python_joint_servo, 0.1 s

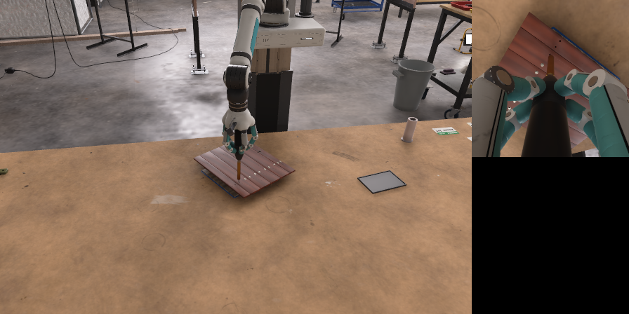R joints 21 64 63 0 54 145, 693 -244 186, -1 2 -100, -97 -23 1, 27, tips 0 -22 144, 20 -6 145, 11 17 144, -13 17 144, -22 -6 144. Torso joints 822. Base. Camera 1743 -397 864, -82 11 -56, 14 99 0
arm.servo_j([0.371, 1.113, 1.099, 0.007, 0.950, 2.531])
arm.gripper.move(0.027)
arm.move_thumb(0.000, -0.022, 0.144)
arm.move_index(0.020, -0.006, 0.145)
arm.move_middle(0.011, 0.017, 0.144)
arm.move_ring(-0.013, 0.017, 0.144)
arm.move_little(-0.022, -0.006, 0.144)
torso.move(0.822)
base.move(0.000, 0.000, 0.000)

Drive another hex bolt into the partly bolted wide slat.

arm.servo_j([0.368, 1.115, 1.094, 0.008, 0.951, 2.534])
arm.gripper.move(0.012)
arm.move_thumb(-0.003, -0.004, 0.134)
arm.move_index(0.000, 0.001, 0.133)
arm.move_middle(-0.006, -0.002, 0.128)
arm.move_ring(0.002, -0.011, 0.122)
arm.move_little(0.008, 0.008, 0.123)
